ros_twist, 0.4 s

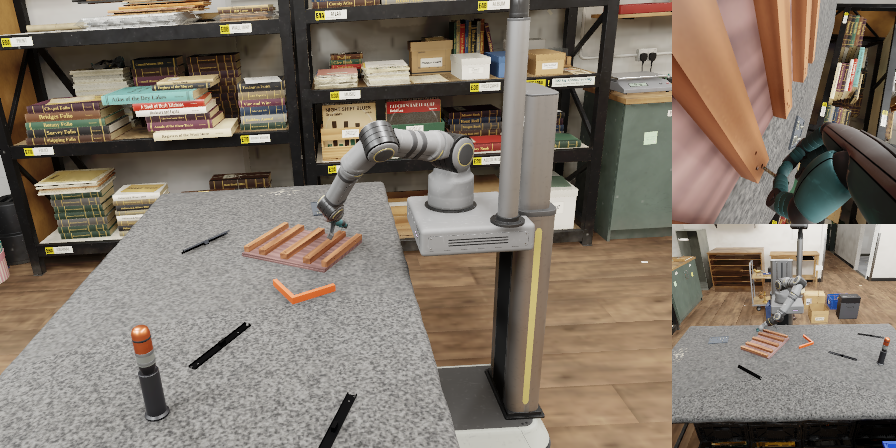R 376 -201 47, -59 -48 -65, 64 -77 0, 0, tips 14 33 90, 16 44 91, 5 37 58. Base. Camera 391 1571 743, 0 -93 -36, -100 2 -6

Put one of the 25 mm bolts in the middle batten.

twist: {linear: {x: 0.000, y: -0.001, z: -0.005}, angular: {x: 0.00, y: 0.00, z: 0.00}}
gripper: {position: 0.000}
thumb: {thumb_x: 0.000, thumb_y: 0.000, thumb_z: 0.000}
index: {index_x: 0.000, index_y: 0.000, index_z: 0.000}
middle: {middle_x: 0.000, middle_y: 0.000, middle_z: 0.000}
cmd_vel: {linear: {x: 0.000, y: 0.000}, angular: {z: 0.000}}
